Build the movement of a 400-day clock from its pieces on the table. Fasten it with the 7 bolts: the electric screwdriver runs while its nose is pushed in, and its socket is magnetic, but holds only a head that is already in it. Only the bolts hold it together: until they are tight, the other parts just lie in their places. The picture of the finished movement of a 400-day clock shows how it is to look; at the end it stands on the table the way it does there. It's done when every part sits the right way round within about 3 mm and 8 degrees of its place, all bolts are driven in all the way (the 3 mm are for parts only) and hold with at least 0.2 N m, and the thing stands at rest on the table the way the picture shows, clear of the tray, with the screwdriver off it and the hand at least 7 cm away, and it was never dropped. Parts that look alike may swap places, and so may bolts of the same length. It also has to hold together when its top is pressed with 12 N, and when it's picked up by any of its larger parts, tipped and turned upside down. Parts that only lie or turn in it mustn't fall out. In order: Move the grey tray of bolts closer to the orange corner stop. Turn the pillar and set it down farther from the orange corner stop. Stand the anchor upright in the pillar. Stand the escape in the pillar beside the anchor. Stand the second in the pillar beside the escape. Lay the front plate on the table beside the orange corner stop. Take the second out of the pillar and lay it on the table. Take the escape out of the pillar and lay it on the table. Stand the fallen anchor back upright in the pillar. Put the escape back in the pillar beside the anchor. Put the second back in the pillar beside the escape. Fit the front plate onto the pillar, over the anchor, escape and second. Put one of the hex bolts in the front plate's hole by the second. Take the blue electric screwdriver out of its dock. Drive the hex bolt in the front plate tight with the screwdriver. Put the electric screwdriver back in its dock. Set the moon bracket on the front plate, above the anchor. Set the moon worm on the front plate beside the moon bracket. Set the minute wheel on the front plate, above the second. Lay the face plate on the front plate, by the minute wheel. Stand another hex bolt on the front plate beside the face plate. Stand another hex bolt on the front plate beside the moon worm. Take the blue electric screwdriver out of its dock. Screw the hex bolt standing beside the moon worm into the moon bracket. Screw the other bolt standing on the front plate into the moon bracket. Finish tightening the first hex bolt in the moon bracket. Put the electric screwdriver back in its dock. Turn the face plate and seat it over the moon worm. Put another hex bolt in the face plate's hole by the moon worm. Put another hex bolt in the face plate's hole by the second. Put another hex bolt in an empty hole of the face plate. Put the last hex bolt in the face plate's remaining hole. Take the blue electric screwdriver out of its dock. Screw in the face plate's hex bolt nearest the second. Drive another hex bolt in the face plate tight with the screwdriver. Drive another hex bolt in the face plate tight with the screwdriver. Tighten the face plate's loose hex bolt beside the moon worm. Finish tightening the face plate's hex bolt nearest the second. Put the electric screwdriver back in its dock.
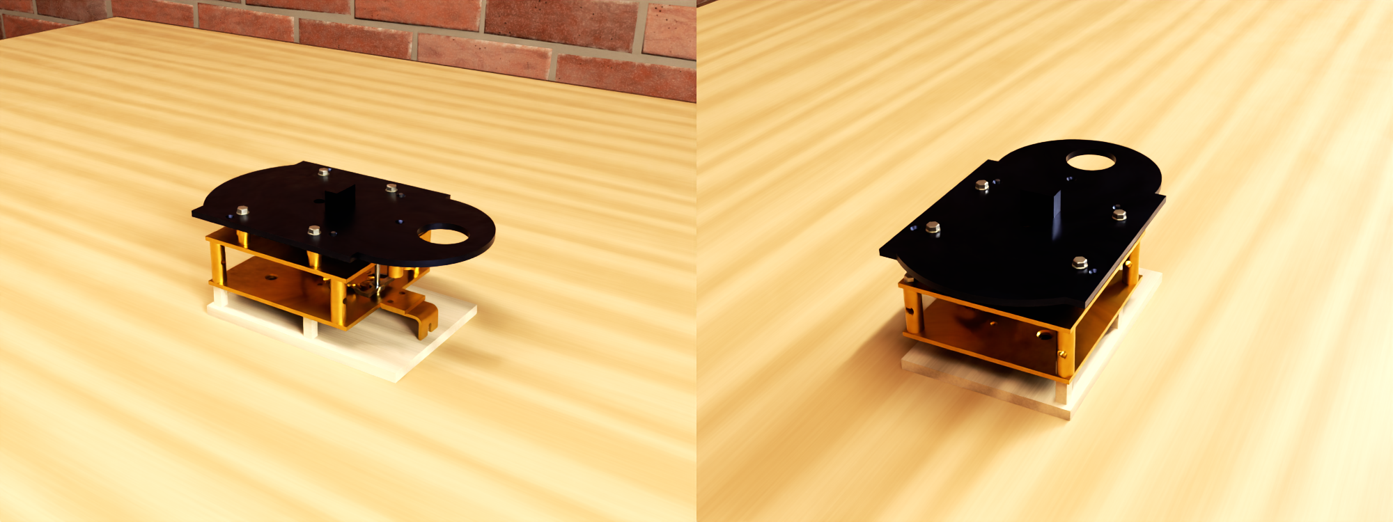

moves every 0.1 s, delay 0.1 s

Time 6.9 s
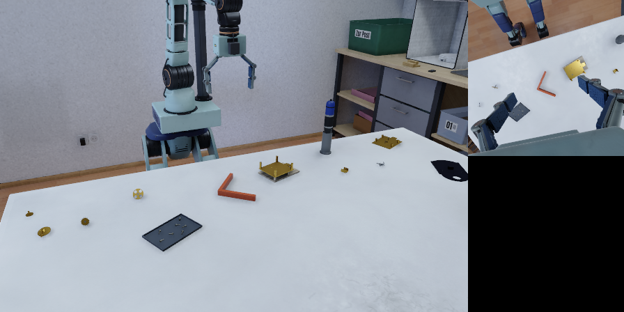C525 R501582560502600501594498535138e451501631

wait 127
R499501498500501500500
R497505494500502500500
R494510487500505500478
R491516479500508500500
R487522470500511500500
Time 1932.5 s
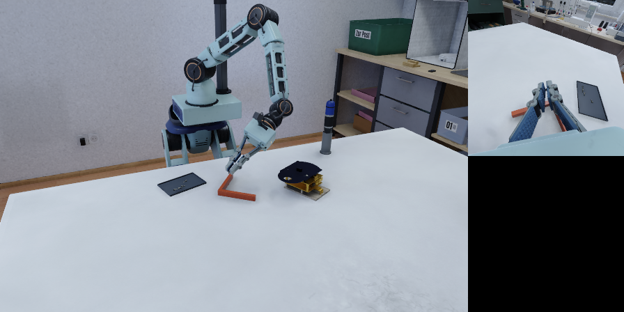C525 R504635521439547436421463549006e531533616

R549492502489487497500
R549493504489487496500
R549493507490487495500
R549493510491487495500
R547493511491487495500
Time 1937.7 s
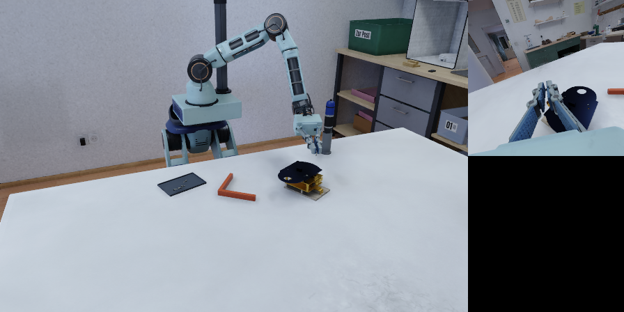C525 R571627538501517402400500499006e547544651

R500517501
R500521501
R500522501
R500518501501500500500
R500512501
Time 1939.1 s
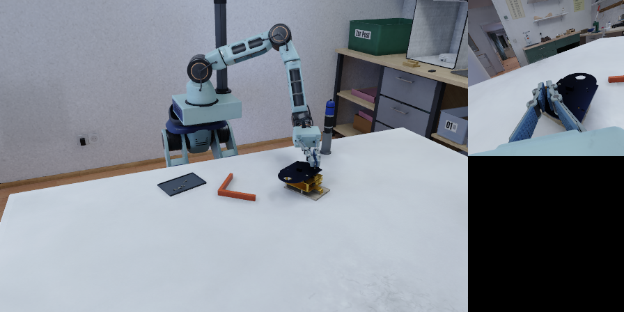C525 R571639538501518402400500499006e551553650

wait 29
R500501500
R500502499
R500502499
R500502499
hold
hold
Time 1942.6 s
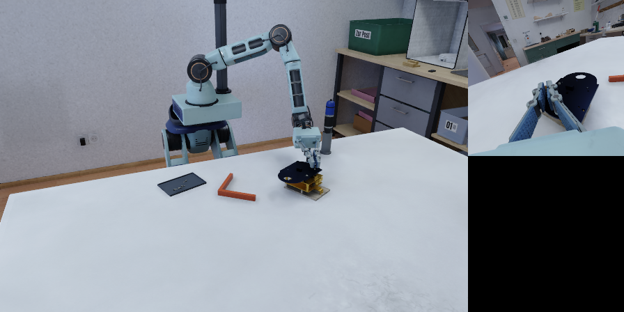C525 R571640538501518402400500499006e551554649

hold
hold
hold
hold
hold
hold
hold
R501500500500500501500
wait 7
R500502500
R500505500
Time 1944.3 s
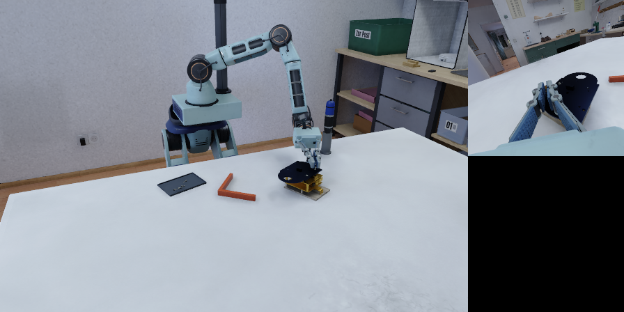C525 R571640538501518402400499499006e551554649

R500507500e500508502
R500506500
R500503500
hold
hold
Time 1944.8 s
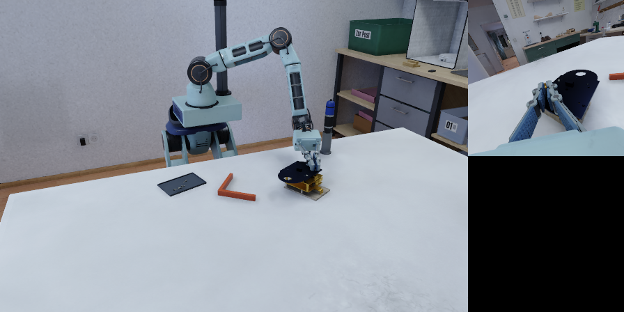C525 R571642538501518402400499499006e552557650

hold
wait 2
R500500500500500500514
R500500500500500500505
hold
hold
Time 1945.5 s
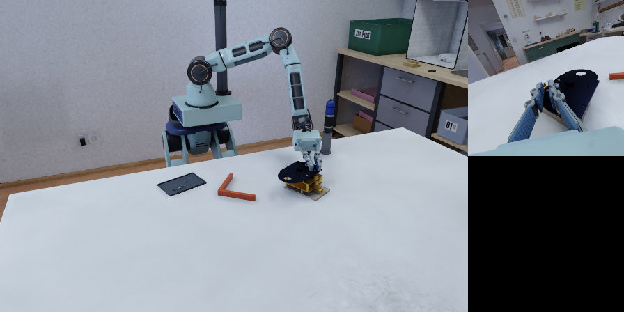C525 R571643538501518402400499499010e552557650

hold
hold
R500500500500500500503
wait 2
R500499501
R500497503
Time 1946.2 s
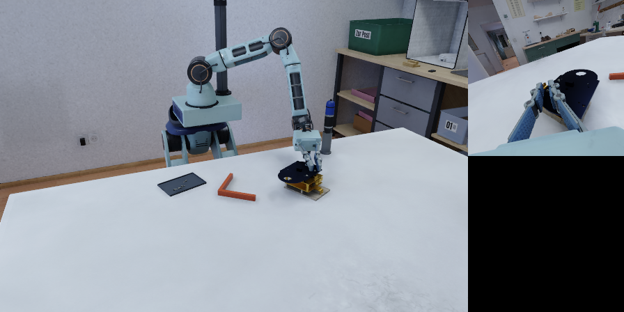C525 R571643538501518402400499499014e552557650

R500495506
R500493508
R500491510
R500491510
R499493508
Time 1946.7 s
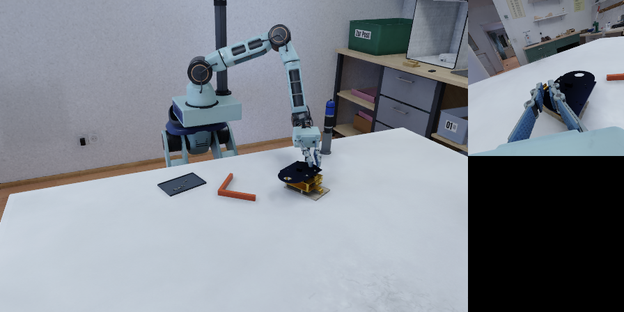C525 R571640541501518402400499499014e550554652

R500495505
R500497503
hold
hold
hold
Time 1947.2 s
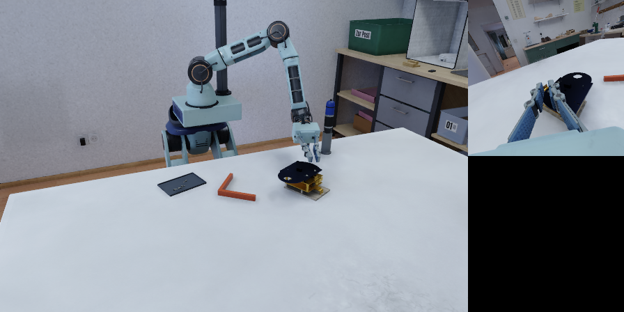C525 R571637544501518402400499499014e549551654

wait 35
R500495499
R499489499
R497480498
R497472496
R496463495
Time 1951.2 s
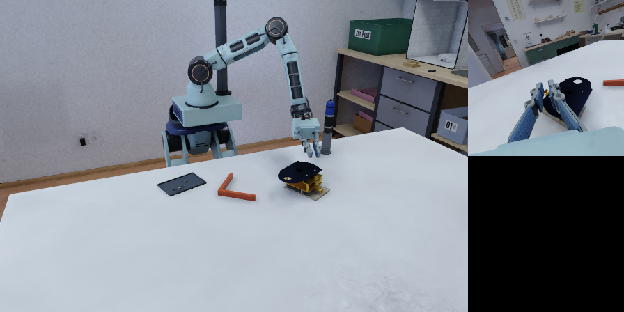C525 R570631543501518402400499499014e547547654

R496459496501500500500
R497461499505500498500
R500467504510500495540
R502476512517500493540
R505483520524500490540
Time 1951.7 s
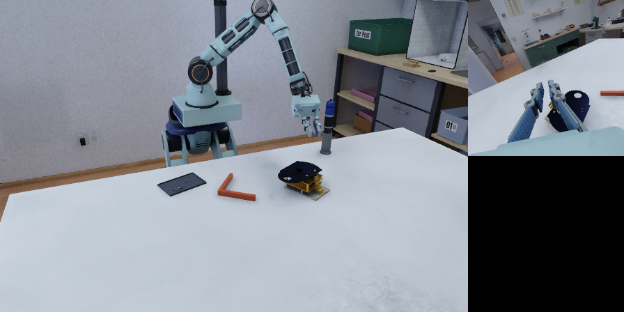C525 R569612543502529404400504499014e534527653

R507489525530501488540
R509493527534501487540
R510495527533501488540
R510495526533502488528
R510496526533503489500
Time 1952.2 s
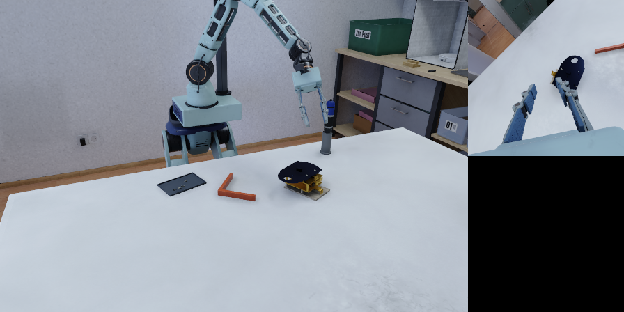C525 R573606557513575435403524509057e506506643

R510497525533503490500
R510498526535504490500e486504474
R511499527537504491500
R511499529538504492500
R511500528538504493500
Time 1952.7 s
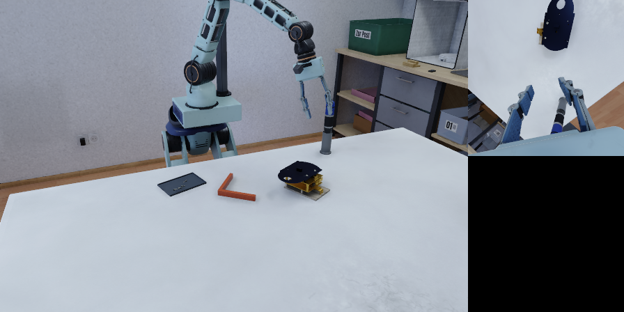C525 R578604570526596488410528534063e495505629

R510501528539504494500
R510502528539504495500
R510505527536504496500
R511509525530503497500
R510512522522502498500
